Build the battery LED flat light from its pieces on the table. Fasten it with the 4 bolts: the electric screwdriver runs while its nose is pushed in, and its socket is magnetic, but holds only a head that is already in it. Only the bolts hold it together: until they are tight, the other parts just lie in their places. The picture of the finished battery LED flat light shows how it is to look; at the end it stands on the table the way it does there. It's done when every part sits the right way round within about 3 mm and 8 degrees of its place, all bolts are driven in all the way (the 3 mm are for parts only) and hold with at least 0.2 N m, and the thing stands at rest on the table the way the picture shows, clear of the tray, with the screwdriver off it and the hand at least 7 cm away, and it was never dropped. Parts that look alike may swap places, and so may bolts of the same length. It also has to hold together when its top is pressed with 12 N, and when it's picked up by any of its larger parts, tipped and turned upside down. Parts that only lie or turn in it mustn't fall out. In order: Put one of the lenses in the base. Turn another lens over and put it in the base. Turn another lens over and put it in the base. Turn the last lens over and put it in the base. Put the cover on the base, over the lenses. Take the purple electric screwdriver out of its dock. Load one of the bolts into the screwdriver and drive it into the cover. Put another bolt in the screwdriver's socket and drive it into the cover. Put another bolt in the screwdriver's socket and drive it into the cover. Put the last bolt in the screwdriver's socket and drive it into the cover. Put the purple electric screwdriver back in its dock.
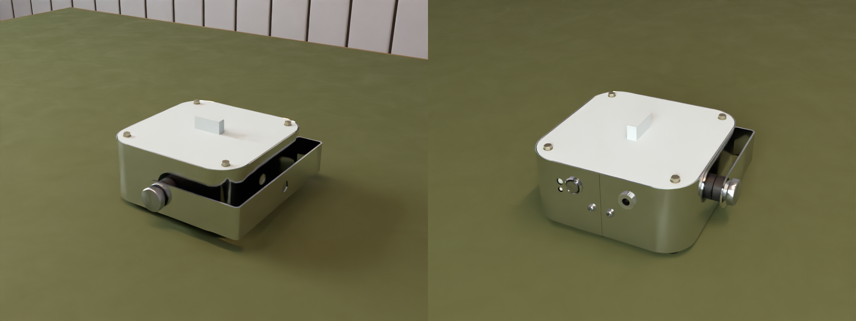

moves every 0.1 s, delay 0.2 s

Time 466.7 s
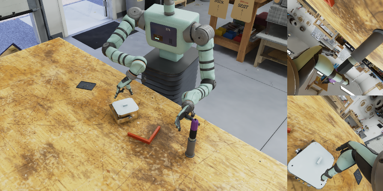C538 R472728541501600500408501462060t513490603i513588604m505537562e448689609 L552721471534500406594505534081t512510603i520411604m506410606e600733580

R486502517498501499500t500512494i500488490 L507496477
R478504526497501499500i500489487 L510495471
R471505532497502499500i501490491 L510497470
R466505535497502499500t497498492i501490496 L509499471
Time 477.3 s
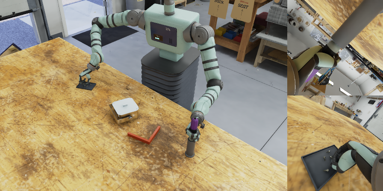C538 R402758610506594465402499480000t515534590i516543592m506537560e420683696 L560720449533500405594504533000t529447587i516470561m505471560e605724561

hold
R500498501
R500496501
R500495500
R500493500
R500491500
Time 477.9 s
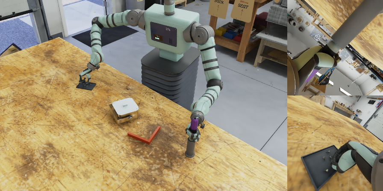C538 R402757610506594465402499480000t515534590i516543592m506537559e420682696 L560720449533500406594504533000t529447587i516470561m505471560e605724561

R499491500 Li502492481
R500494500
hold
Lt498488492
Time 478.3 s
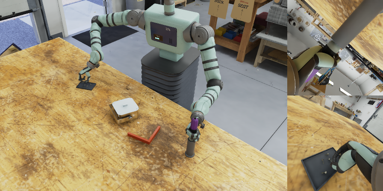C538 R402754610506594465402499480000t515534590i516543592m506537559e419680696 L560720449533500406594504533000t529447587i517470561m505471560e605724561

hold
Li501492480m500492485
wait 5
Li501492481
hold
hold
hold
hold
R500497501t500500499i500500499m500500501 Li500492480m500493484
R500495500t500499500i500502500m500500502
R500494500t500493500i499508500
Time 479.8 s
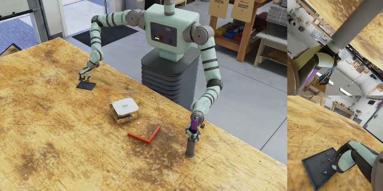C538 R402754610506594465402499480000t515534590i516543592m506537559e419680696 L560720449533500406594504533000t529447587i517470561m505471560e605724561

R499493501m500500502
R498488504i499506500e498486502
R498484508
R499489508 Lt499488491i501492480
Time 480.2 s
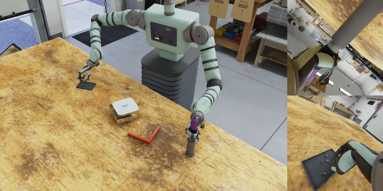C538 R402751610506594465402499480003t514528590i515550592m506537561e419678697 L560720449533500406594504533000t529447587i516470561m504471560e605724561

R499497506
R499506504
R500511502
R501508500 Lt499489492
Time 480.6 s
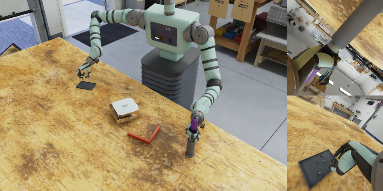C538 R401748613506594465402499480005t514527590i515552592m506537562e419672699 L560720449533500406594504533000t529447587i516470561m504471560e604724561

R500502500
hold
Li501492481
hold
Lt499489493
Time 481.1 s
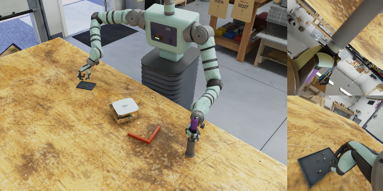C538 R401751613506594465402499480005t514527590i515552592m506537562e419675699 L560720449533500406594504533000t529447587i517470561m504471560e604724561

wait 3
Li502492480
hold
Lt499489493
hold
hold
Li501492481
hold
R500500500
R501501499500502500500
R501503497500503500500
R501506494500505500500
R501508492500507501500
R502509492500507500500
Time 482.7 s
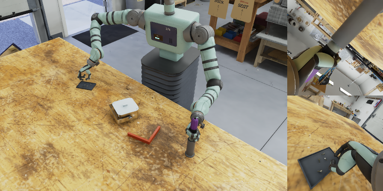C538 R401752613506594465402499482005t514527590i515552592m506537562e419677698 L560720449533500406594504533000t529447587i517470561m505471560e604724561

R502510494500506500500 Li501492481
R501508497
R501505500
R500503501 Li500492481
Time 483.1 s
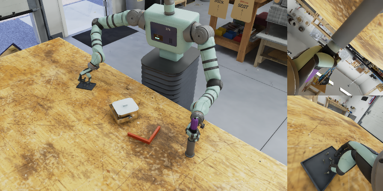C538 R402756609502594465400499492005t514527590i515552592m506537562e420685694 L560720449533500406594504533000t529447587i517470561m505471560e604724561

R499501500
hold
hold
Rt500505500i500496500
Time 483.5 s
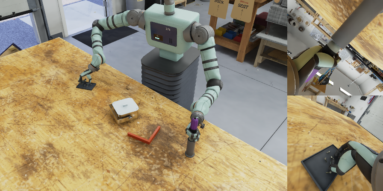C538 R402758609501594465400499493005t514527590i515552592m506537562e420686694 L560720449533500406594504533000t529447587i516470561m505471560e604724561

Rt500506500i500495500
Ri501495500 Li501492481
R500500500t500503500i501495500 Lt498488492
Rt500502500i501495499 Lm501493484
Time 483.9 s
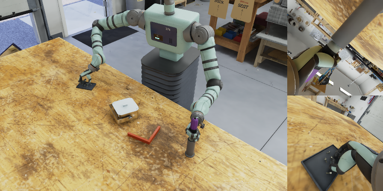C538 R402758609501594465400499493000t514530590i515549592m506537562e420686694 L560720449533500406594504533000t529447587i516470561m504471560e604724561

Rt500502500
Rt500503500i500497500
Rt500500499i500499499
Rm500500499 Lm500493484
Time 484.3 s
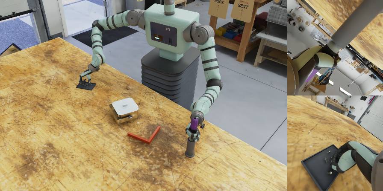C538 R402758609501594465400499493000t514533591i516544592m506537562e420687694 L560720449533500406594504533000t529447587i516470561m505471560e604724561

Rt501502498i501497498m500500498 Lt499488492
Ri500498499
Rm500500498
R500498500t500502500 Li502492481
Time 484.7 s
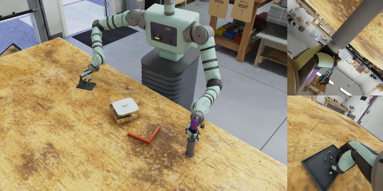C538 R402758609501594465400499493000t514533590i516544591m506537561e420687694 L560720449533500406594504533000t529447587i516470561m505471560e604724561

R501497500
R501496500
R500494500t500502499 Lt499488491
R499492500
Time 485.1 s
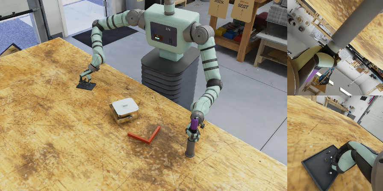C538 R402758609501594465400499493000t515533591i516544592m506537559e420686694 L560720449533500406594504533000t529447587i517470561m505471560e604724561

R499490500
R499491500 Li501492481
R500494500
Lt498489492
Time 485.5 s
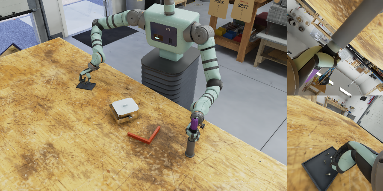C538 R402755609501594465400499493000t515533591i516544592m506537559e420685694 L560720449533500406594504533000t530447586i517470561m505471560e604724561

hold
hold
Lt498489493
Li501492481
hold
Lm500493484
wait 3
Li500492481
hold
Lt499489493
hold
hold
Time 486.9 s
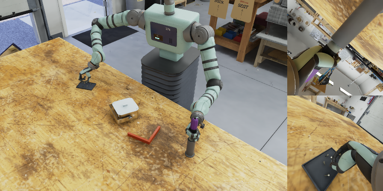C538 R402754609501594465400499493000t515533591i516544592m506537559e420684694 L560720449533500406594504533000t529447587i517470561m505471560e604724561

Li501492481
hold
hold
hold
hold
hold
Li501492481
hold
hold
hold
Li502492481
hold
hold
hold
hold
hold
Li501492481
hold
hold
hold
hold
Lt498489492
hold
hold
hold
Lt498489493i501492481
hold
hold
hold
hold
hold
hold
hold
hold
Lt499489493
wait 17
Li500492481
hold
hold
Lt499489492
Li501492481
hold
hold
hold
hold
hold
hold
Li501492481
hold
hold
hold
hold
Li502492481
hold
hold
hold
hold
Li501492481
hold
Lt498490493
hold
hold
hold
hold
hold
hold
Lt499490494
hold
Li501492481
hold
hold
hold
hold
hold
hold
hold
hold
hold
hold
hold
hold
hold
hold
hold
Li500492481
Lt499489493
hold
hold
Li501492481
hold
hold
hold
hold
Lt499489492
hold
hold
hold
Li501492481
hold
hold
hold
hold
hold
Li502492481
hold
hold
hold
Lt498490493i501492481
hold
hold
hold
hold
hold
hold
hold
hold
hold
Lt499490494i501492481
hold
hold
R500498500
R501492500e497492499 L499496500
R502483499499500499500 L499493500
R506477493495498498500 L499486500
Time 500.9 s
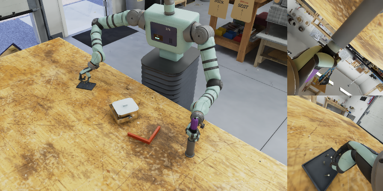C538 R402753609502594465400499493000t515533591i516544592m506537559e420684694 L560720449533500406594504533000t530447587i517470560m505471560e604724561

R511475488490496497500 L498478501
R513475485487496496500 L499468501
R514477483487496495500 L500460500
R515480484487495495500 L500456499
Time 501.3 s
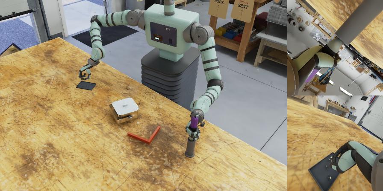C538 R404745605505591458400501490000t515533591i516544592m506537559e418678695 L559716449533500406594504533000t530447587i517470560m505471560e605723560

R514484485486495495500 L500456499i500492481
R513488485486495495500 L499457500
R511492486486495495500 L495458500499500501500
R510494487486496495500 L481468503499502501500
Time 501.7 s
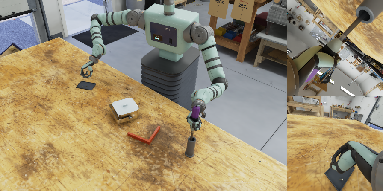C538 R411736597514580441402505483000t515533591i516544592m506537559e419677697 L559700449534500406594504534000t530447587i517470560m505471560e610716554

R510496489486496495500e508520506 L465480507499504501500
R510496489486495495500e511527507 L456488508500506500500m500492485
R509497488486495495500e514531506 L454490507500506500500i501492481
R510498488487496495500 L454492507500507500500
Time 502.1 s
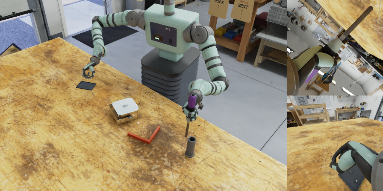C538 R416733590524565428403508475000t515533590i516544592m506537559e421682699 L551687450531500405595505531000t530447587i516470560m505471560e607712548

R511498487487496495500e516532500 L454493508501507500500
R512500487486496495500 L455494509501508500500
R511500487486496496500 L454494509501509500500
R511499487486496496500 L454493512501509500500
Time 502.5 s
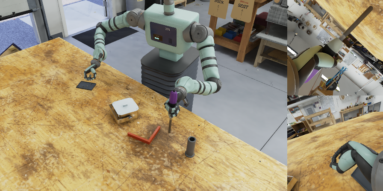C538 R420731584533547418406509467000t515533590i516544592m506537559e427695700 L530685453522500402598504522000t530447587i516470560m505471559e595711544

R511497487486496495500 L454492515501509499500
R511496488486495495500 L455491516501510499500e477493494
R511495488486495495500 L458492516501511499500
R511494487487496495500 L459493518501511500500
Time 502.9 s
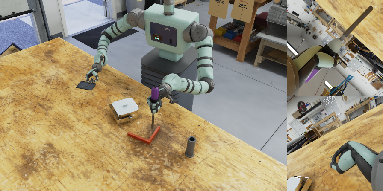C538 R425730577541527413409507459000t515533590i516544592m506537559e435708698 L509682458509500400600503509000t530447587i516470560m505471559e584708541

R511493486487496495500 L461494519501511500500
R512492486486496495500 L462494521501511499500m500492486
R514491485486496496500 L463493523501511499500
R515489483487496496500 L463491525502511499500
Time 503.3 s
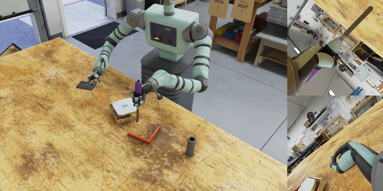C538 R429727571548506413413505452000t515533590i516544591m506537559e442718693 L489680466494500400600502494000t530447587i516470560m505471559e576705539

R516488481487495495500 L463490527502512499500
R515489481488496495500 L464489528501512499500
R513490483490497496500 L466490529501511500500
R509493489493498498500i500498499 L468491533501511500500
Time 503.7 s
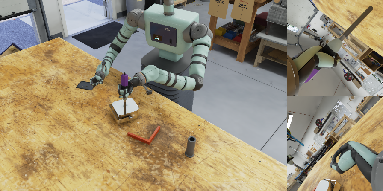C538 R436723564554485417416500445000t515533590i516544591m506537559e450726684 L472677478478502403598500478000t530447587i516470560m505471559e568701538

R505495494495498499500 L469491537501511499500e482493502
R503496498 L472491539501511499500
L473491540501511499500
R501498500 L475492541501510499500i502491482
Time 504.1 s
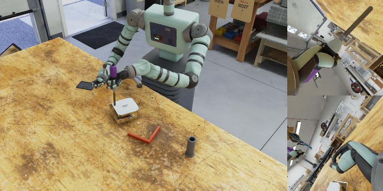C538 R439720558556473422418496442000t515533590i516544591m506537559e454730676 L457674492463502407593500463000t530447587i516470560m505471559e561698538

L477491541501510499500
L479491542502509499500
R501498501 L481492542501508499500
L482492543501508499500
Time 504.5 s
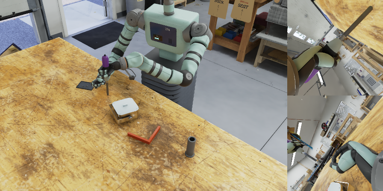C538 R439719558556473422418496442000t515533590i516543591m506537559e454730676 L445671510449503414586499449000t530447587i517470560m505471559e554696540

L481492543501508499500
L482493542501507499500
L483495541501506500500i501491482m500491487e483493507
L484494538501506500500e486488503
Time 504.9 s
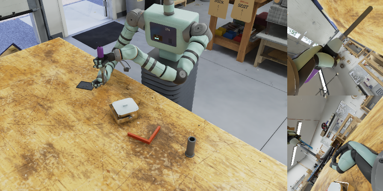C538 R439719558556473422418496442000t515533590i516543591m506537559e454730676 L436669529439505421579498439000t530447587i517470560m505471559e547694544

L486494533501506499500e488484500
L491495524t498490493e492484498
L496496515500502500500
L500496507
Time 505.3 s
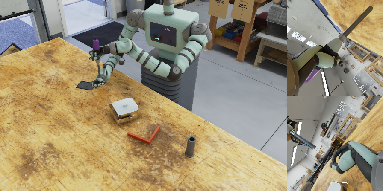C538 R439719558556473422418496442000t515533590i516543591m506537559e454730676 L429667546433506426574498433000t530447587i517470560m505471559e540690546

L502497502
L502498501501501499500
hold
hold
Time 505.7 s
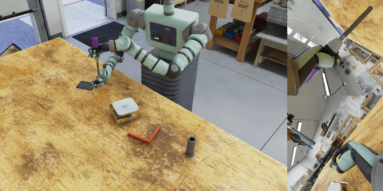C538 R439719558556473422418496442000t515533590i516543591m506537559e454730676 L427667550432505427573498432000t530446586i517470560m505471559e539688546

hold
hold
Li501491482
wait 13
Li501491483
hold
hold
hold
Lm499491488
hold
hold
hold
hold
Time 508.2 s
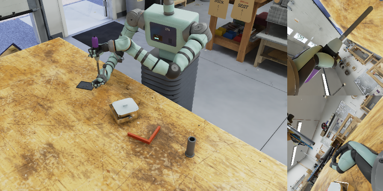C538 R439719558556473422418496442000t515533590i516543591m506537559e454730676 L427667551431506428572498431000t530446586i516470560m505471560e539688546

hold
Lm500491487
hold
hold
hold
Lm501492487
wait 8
Lm500492487
hold
hold
hold
Lm499492487
hold
hold
hold
hold
hold
hold
Lm500492486
hold
hold
Li502491483
Lm501491487
hold
hold
hold
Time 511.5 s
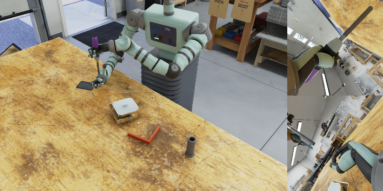C538 R439719558556473422418496442000t515533590i516543591m506537559e454730676 L427667551431506428572498431000t530446586i517470560m505471559e539688546

hold
hold
Li501491483
Lm499491487
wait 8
Lm500491487
hold
L502499500
L502501500
L503505500501502500500i501491484
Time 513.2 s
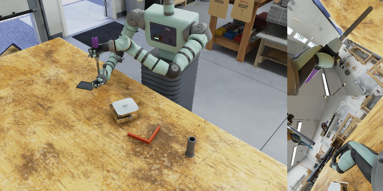C538 R439719558556473422418496442000t515533590i516543591m506537559e454730676 L427667551431506428572498431000t530446586i517470560m504471559e539688546

L503511501501504500500
L504516501501504501500m501491487
L504518501501504501500t499490494
L503516501501504501500
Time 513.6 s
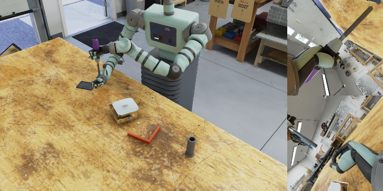C538 R439719558556473422418496442000t515533590i516543591m506537559e454730676 L428670551429506430570499429000t530446586i516470560m504471559e541689545

L502512501500503500500
L502508500
L502505501m500491487
L501502501
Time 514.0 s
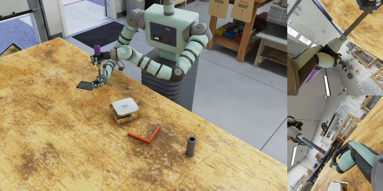C538 R439719558556473422418496442000t515533590i516543591m506537559e454730676 L428678551425505434567500425000t530446587i516470560m505471559e544693545

hold
L502498501t498490493
Lm499491487
hold
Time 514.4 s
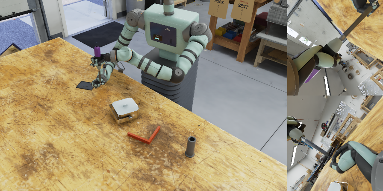C538 R439719558556473422418496442000t515533590i516543591m506537559e454730676 L428680551425505434566500425000t530446587i516470560m505471559e544694545

hold
hold
hold
Lm500491488
hold
hold
hold
Li501491483
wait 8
Lm501491487
L501500502
L501503503501501500500
L502503502
hold
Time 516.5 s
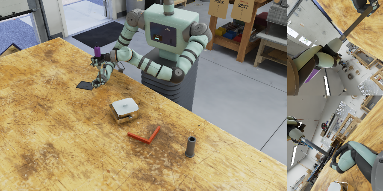C538 R439719558556473422418496442000t515533590i516543591m506537559e454730676 L428680551425505434566500425000t530446586i516470560m505471560e544695546

hold
Lm500491487
Li502491483
hold
Lm499491487
L502498500
L502498499
hold
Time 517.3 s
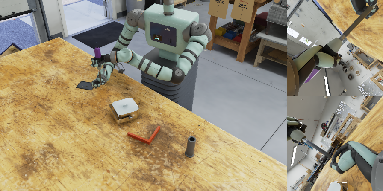C538 R439719558556473422418496442000t515533590i516543591m506537559e454730676 L428682551425506434566500425000t530446586i517470560m505471560e545695546

Li501491483
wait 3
Lt498490494
L501499501
hold
L502499501
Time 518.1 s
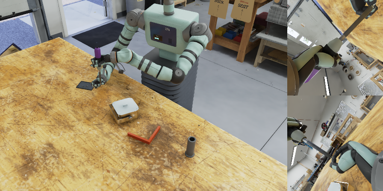C538 R439719558556473422418496442000t515533590i516543591m506537559e454730676 L428682551425506434566500425000t530446587i516470560m504471560e545695546

L502500501m500492487
hold
L502500500
L502499500m501491487
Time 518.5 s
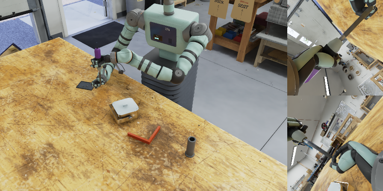C538 R439719558556473422418496442000t515533590i516544591m506537559e454730676 L428683551425506435566500425000t530446587i516470560m504471560e545696546

hold
L501495500
L501493500
L502492500t498490493
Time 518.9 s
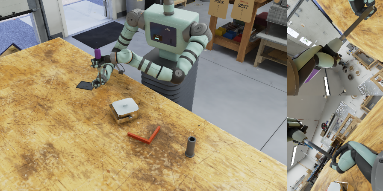C538 R439719558556473422418496442000t515533590i516544591m506537559e454730676 L428683551425506435566500425000t530446587i516470560m505471560e545696546

L502493501
L502495501m500491487
Lt498490493
hold
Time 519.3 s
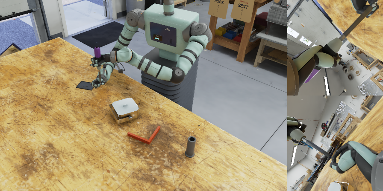C538 R439719558556473422418496442000t515533590i516544591m506537559e454730676 L428681551425506434566500425000t530446587i517470560m505471560e545694545

Lm499491487
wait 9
Lm500491487
hold
hold
hold
hold
hold
Lm501491487
hold
hold
hold
hold
hold
Lm500491487
hold
L502501501500501500500
L502505501500502500500m499491487
L502503500
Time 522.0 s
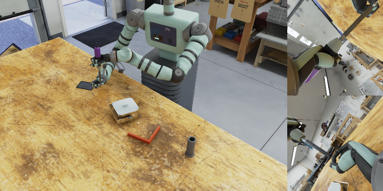C538 R439719558556473422418496442000t515533590i516544591m506537559e454730676 L428681551425506434566500425000t530446586i517470560m505471560e545694545

hold
hold
hold
hold
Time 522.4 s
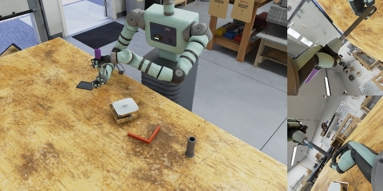C538 R439719558556473422418496442000t515533590i516544592m506537559e454730676 L428683551424505436564500423000t530446586i516470560m504471559e546695545

hold
L502498501
hold
L502499501
L502499501m500491487
L502499501
L502499501
Rt500501499 L502499501500501499500
